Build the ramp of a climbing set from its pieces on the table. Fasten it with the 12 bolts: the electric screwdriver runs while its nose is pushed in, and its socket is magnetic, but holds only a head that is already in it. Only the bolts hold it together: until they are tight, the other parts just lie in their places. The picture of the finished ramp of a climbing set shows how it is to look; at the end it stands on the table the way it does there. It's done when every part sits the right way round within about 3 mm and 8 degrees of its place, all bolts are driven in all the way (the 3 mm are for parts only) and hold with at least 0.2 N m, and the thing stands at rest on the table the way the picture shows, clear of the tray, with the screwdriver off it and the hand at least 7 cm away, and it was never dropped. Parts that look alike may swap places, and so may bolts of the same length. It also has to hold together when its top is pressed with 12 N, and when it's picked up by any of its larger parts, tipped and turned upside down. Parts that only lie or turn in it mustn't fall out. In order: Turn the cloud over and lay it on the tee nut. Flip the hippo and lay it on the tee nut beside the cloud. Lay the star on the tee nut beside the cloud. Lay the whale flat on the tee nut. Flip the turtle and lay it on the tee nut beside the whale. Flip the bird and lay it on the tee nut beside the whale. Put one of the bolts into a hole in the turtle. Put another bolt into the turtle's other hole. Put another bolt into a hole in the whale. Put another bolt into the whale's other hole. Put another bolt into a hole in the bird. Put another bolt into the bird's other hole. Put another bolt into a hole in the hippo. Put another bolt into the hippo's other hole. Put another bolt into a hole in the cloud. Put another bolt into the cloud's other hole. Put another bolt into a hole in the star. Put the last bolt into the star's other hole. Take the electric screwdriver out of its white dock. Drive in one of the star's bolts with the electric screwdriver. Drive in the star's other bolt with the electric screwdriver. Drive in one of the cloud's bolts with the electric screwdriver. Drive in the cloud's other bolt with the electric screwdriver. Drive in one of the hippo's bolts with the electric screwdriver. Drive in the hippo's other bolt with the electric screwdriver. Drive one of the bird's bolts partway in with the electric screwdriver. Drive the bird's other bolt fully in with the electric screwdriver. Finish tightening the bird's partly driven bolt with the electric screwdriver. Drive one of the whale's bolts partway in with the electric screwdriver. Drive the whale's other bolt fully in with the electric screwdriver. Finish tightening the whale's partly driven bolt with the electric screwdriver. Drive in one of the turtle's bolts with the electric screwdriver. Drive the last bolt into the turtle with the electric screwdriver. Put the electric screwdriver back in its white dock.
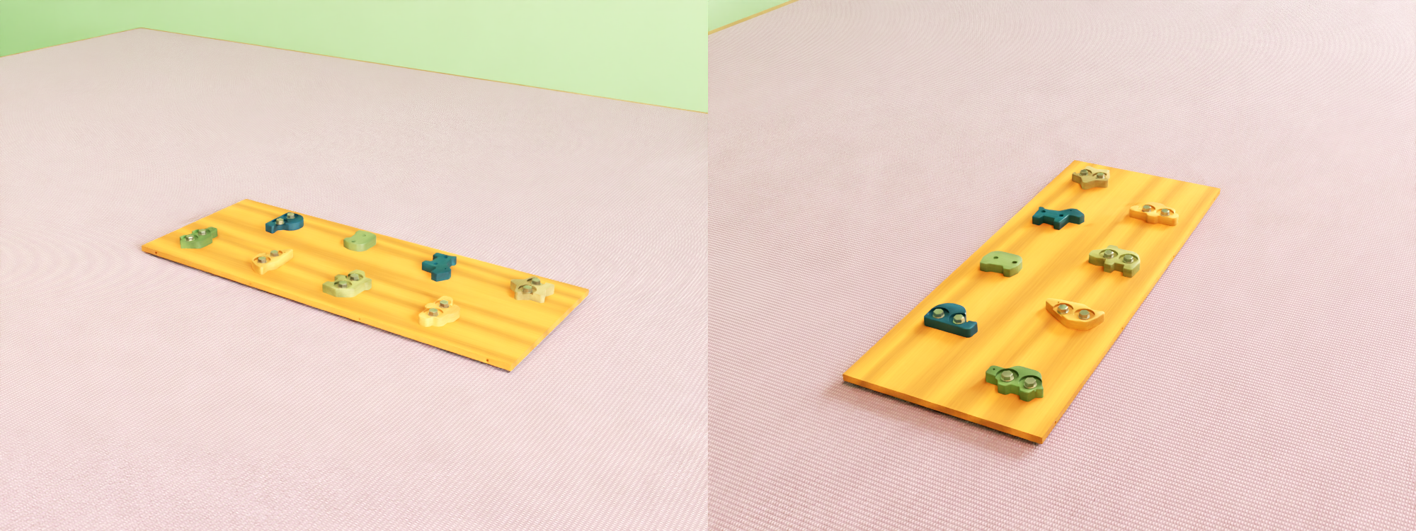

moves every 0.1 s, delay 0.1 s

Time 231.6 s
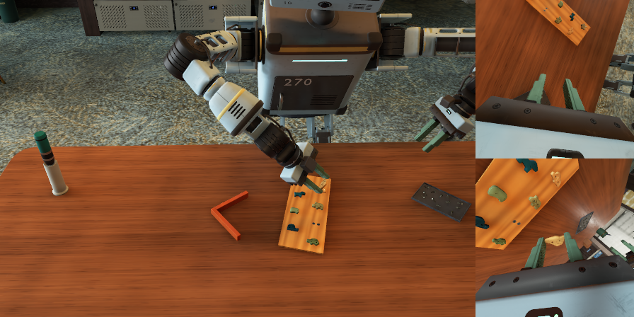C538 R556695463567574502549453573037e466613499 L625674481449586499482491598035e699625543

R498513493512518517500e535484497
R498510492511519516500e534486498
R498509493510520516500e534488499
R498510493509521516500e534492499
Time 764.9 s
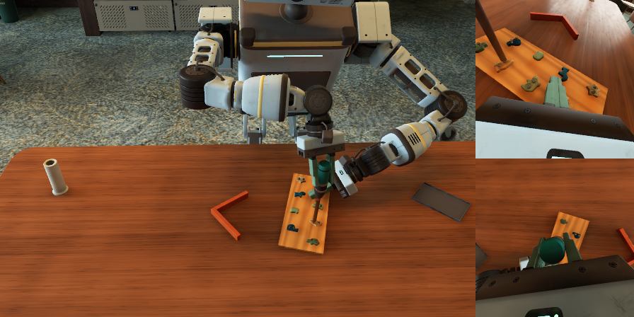C538 R552680448512591460404500472033e471631488 L551720478415550483481501598000e661674528

R508495498
R508500498
R505502498
hold
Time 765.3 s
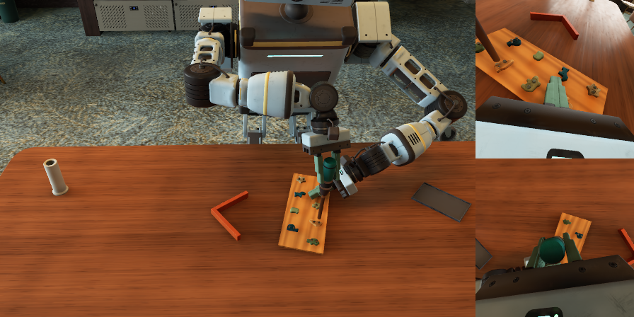C538 R555678448512591460404500472033e474630488 L551720478415550483481501598000e661674528

hold
hold
hold
hold
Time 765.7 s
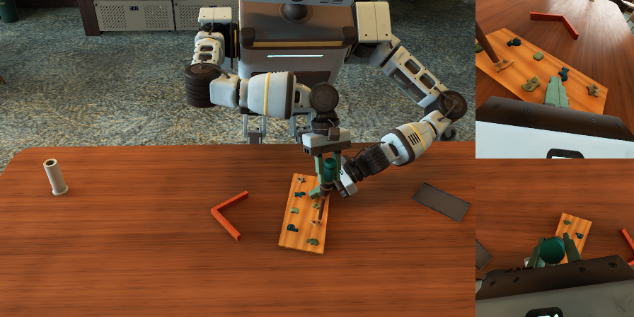C538 R555678448512591460404500472033e474630488 L551720478415550483481501598000e661674528

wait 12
R500500499
R500501498
R499503497
R499506497
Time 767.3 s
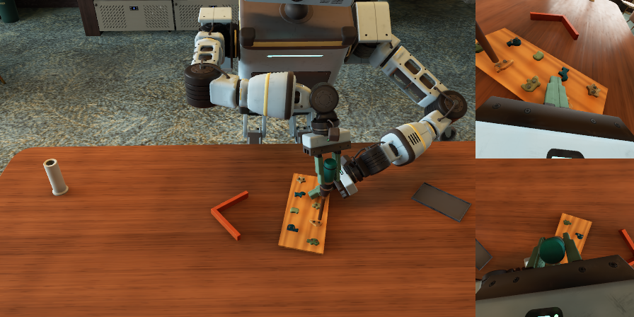C538 R555678448512591460404500472033e474630488 L551720478415550483481501598000e661674528

R499506497
R500504498
R500502499
R501502499
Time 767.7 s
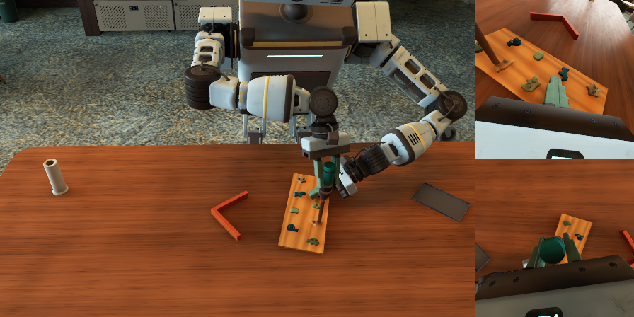C538 R555680447512591460404500472033e474631488 L551720478415550483481501598000e661674528

R501501500
R500501501
R500501501
R500500501
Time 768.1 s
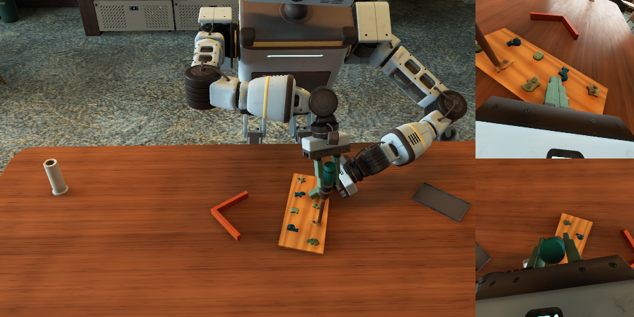C538 R555681447512591460404500472033e474631488 L551720478415550483481501598000e661674528

R500500501
R500500501
R500501500
R500502499
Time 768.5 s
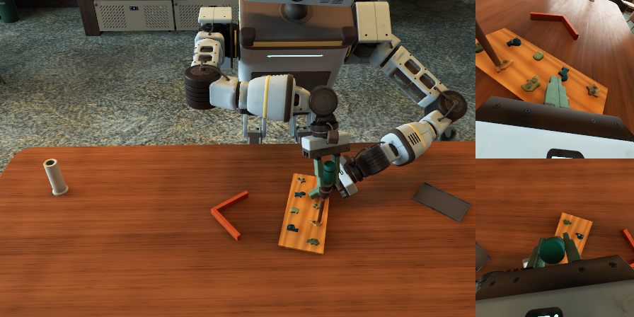C538 R555681448512591460404500472033e474631488 L551720478415550483481501598000e661674528

R500502498
R500502497
hold
hold
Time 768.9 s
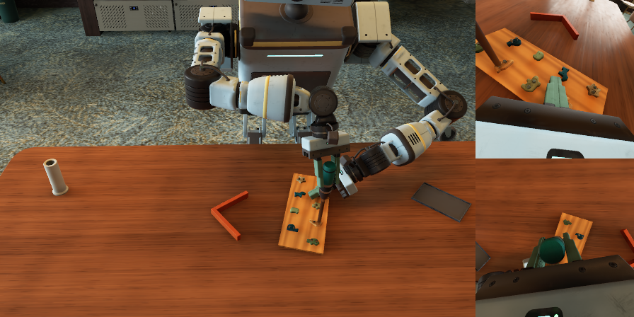C538 R555681447512591460404500472033e474631488 L551720478415550483481501598000e661674528

hold
hold
hold
hold
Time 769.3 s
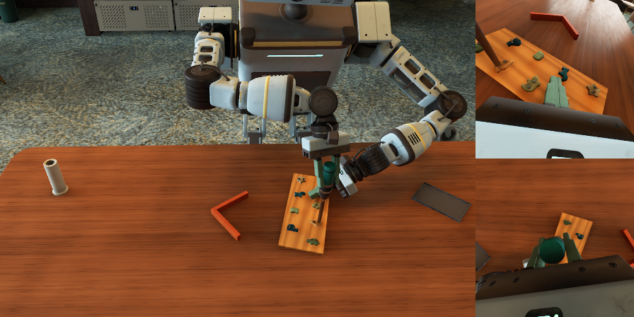C538 R555681447512591460404500472033e474631488 L551720478415550483481501598000e661674528

hold
hold
R500503499
R500504499
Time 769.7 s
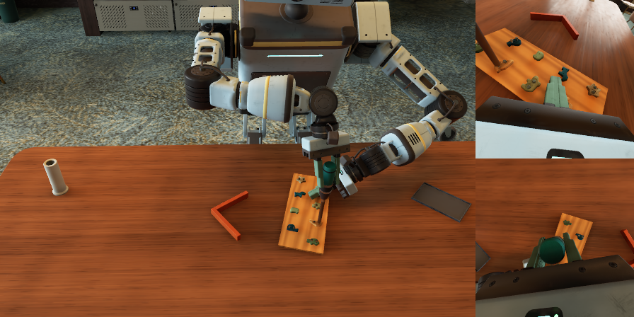C538 R555681447512591460404500472033e474631488 L551720478415550483481501598000e661674528

hold
R500504499
hold
R500504499
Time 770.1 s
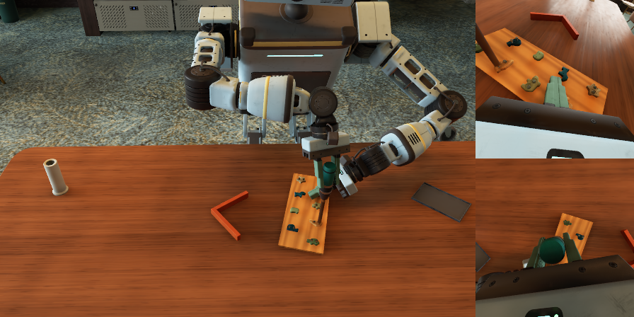C538 R555681447512591460404500472033e474632488 L551720478415550483481501598000e661674528

R499505499
hold
hold
R500504499
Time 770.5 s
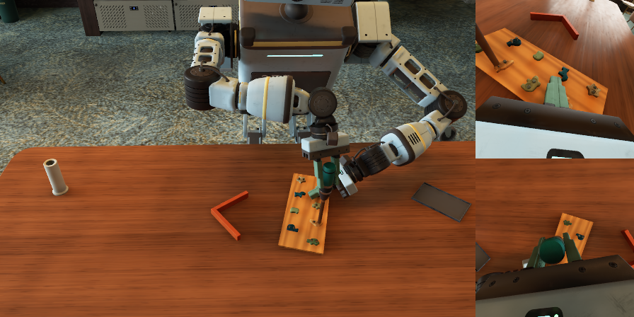C538 R555682447512591460404500472033e474632488 L551720478415550483481501598000e661674528

hold
R500504499
hold
hold
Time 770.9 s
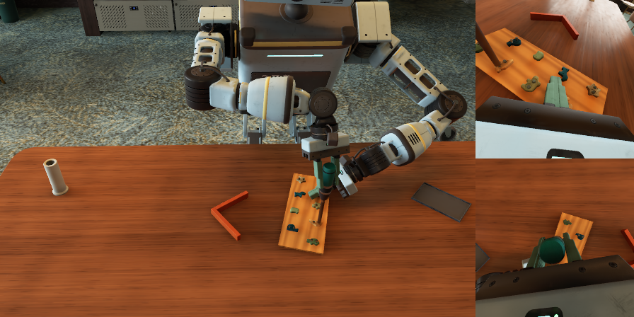C538 R555682447512591460404500472033e474632488 L551720478415550483481501598000e661674528

R500504498
hold
hold
hold
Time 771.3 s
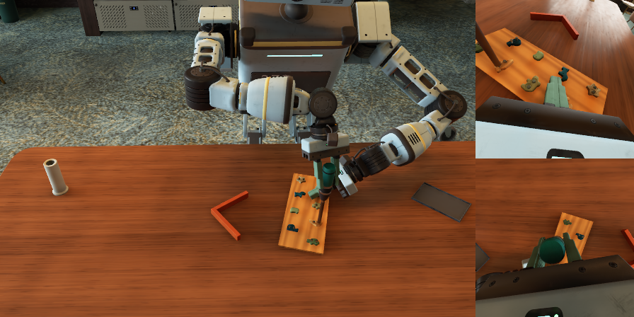C538 R555682447512591460404501472033e474632488 L551720478415550483481501598000e661674528

hold
R500504499
hold
hold
